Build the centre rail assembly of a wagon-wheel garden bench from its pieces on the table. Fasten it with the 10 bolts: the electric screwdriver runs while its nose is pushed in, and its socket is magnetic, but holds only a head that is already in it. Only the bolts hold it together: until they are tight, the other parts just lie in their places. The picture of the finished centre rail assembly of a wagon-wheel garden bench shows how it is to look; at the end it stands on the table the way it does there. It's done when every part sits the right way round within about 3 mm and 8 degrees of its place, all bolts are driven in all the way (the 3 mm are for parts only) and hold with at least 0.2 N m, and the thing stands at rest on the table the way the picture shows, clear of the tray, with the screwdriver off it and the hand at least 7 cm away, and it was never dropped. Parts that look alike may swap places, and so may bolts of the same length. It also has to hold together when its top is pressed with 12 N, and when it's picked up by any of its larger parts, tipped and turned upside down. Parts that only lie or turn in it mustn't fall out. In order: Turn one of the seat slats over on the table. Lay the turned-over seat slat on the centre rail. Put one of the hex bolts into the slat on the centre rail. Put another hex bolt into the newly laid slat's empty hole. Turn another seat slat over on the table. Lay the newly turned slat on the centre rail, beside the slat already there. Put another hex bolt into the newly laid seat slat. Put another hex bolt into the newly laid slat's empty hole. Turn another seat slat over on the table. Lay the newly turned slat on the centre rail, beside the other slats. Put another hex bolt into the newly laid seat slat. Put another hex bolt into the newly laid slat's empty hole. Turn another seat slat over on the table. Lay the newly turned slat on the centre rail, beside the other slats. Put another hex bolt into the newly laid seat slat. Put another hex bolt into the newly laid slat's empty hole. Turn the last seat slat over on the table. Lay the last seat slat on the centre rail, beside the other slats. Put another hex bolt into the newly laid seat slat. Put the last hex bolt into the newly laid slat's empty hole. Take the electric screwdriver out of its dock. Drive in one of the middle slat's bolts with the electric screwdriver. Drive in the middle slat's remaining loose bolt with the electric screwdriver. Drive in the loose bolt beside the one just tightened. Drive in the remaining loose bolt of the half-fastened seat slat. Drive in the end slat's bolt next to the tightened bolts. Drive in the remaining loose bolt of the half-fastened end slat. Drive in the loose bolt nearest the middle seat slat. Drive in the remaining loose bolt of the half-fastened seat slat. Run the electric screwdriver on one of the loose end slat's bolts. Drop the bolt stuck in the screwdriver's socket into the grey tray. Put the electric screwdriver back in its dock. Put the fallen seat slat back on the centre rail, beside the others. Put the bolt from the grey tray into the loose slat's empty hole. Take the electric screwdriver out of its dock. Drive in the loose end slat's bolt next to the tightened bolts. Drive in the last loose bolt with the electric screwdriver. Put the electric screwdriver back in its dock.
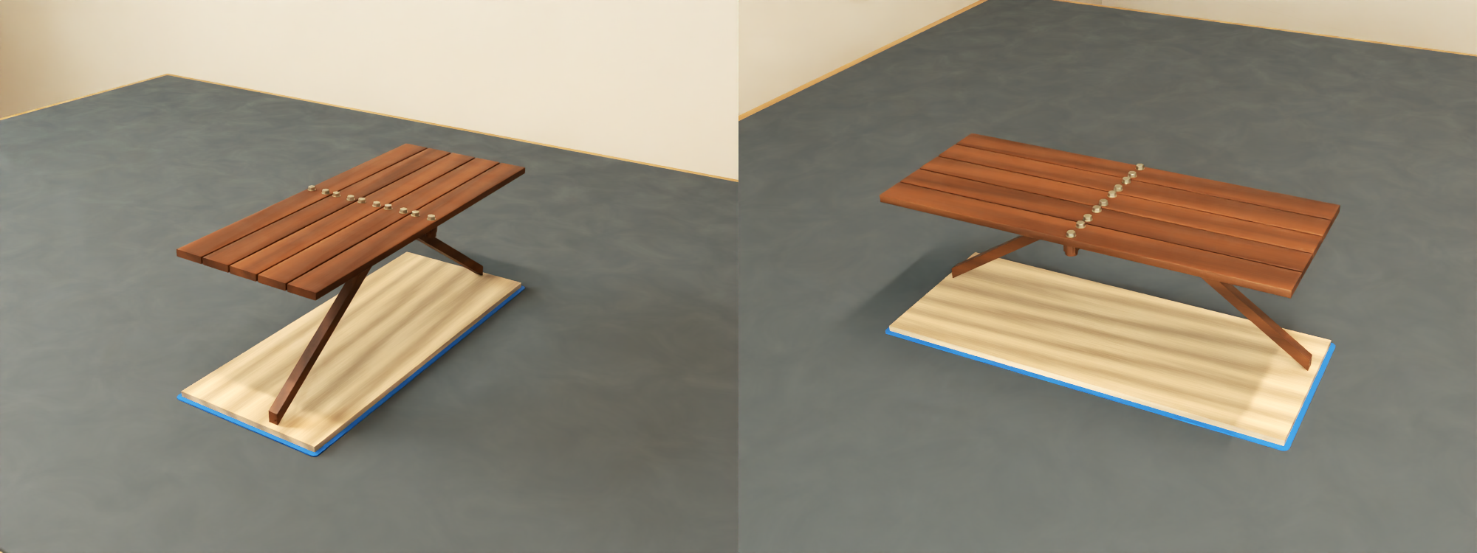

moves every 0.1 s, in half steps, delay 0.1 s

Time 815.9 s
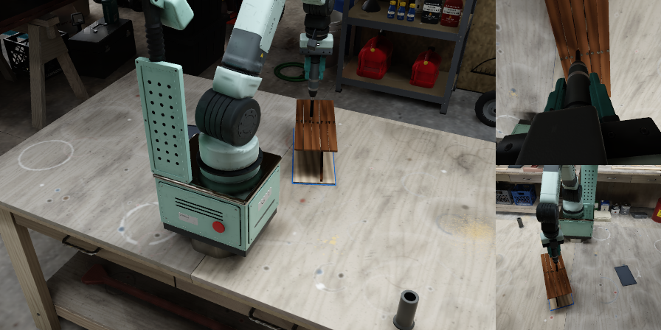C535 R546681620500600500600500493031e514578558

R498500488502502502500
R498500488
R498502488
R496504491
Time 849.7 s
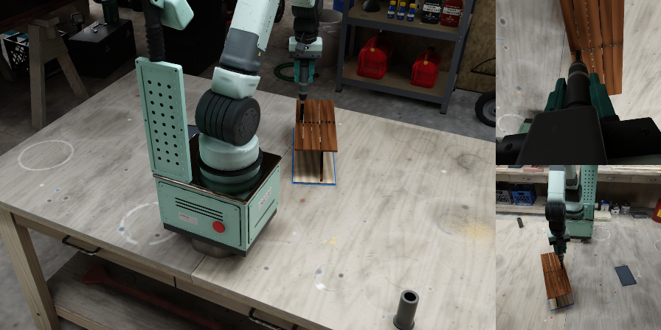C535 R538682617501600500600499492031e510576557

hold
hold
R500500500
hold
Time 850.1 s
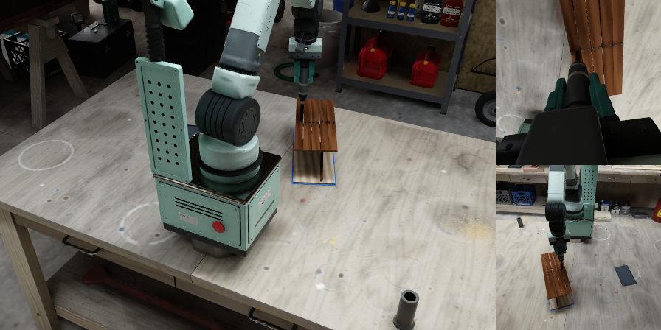C535 R538683617501600500600499492031e510576557

hold
R500500500
R500502500
hold
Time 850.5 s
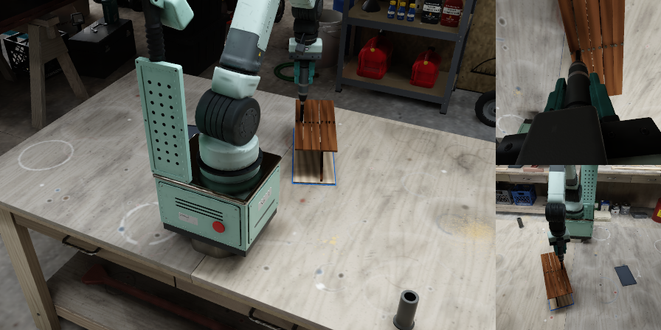C535 R538683617501600500600499492031e510576557

R500498500
hold
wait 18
R502500500
R502502500
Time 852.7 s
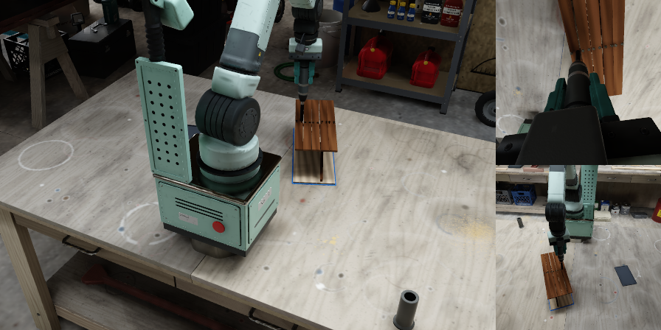C535 R538683617501600500600499492031e510576557

R500504498
R498506500
hold
R500506500
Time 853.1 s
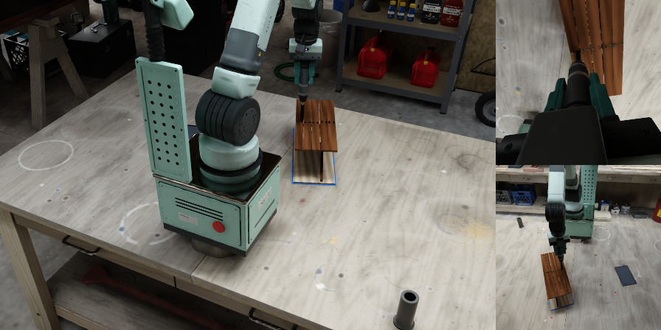C535 R538684617501600500600499492031e510576557

hold
R500508498
hold
R500508500
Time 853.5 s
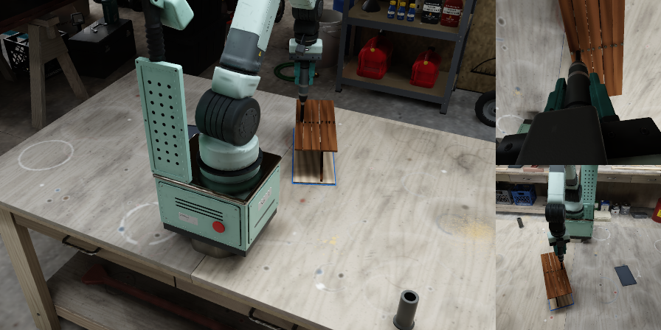C535 R538684617501600500600499492031e511576557

hold
hold
hold
hold
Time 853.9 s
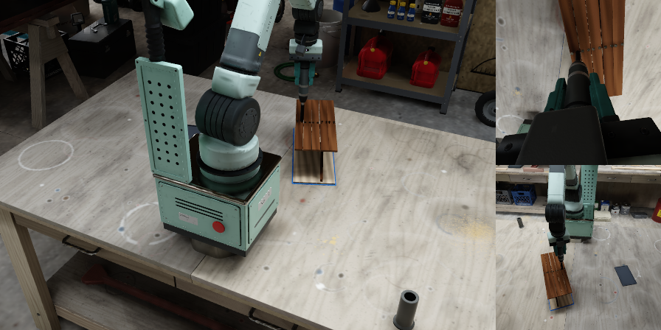C535 R538684617500600500600499492031e511577558

hold
R500506498
R500508498
hold
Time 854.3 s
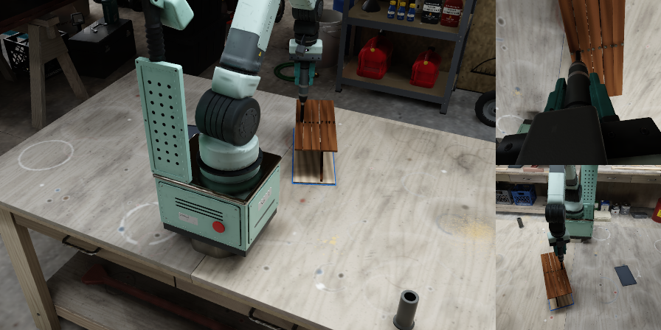C535 R538684617501600500600499492031e511577558

hold
hold
R500508498
hold
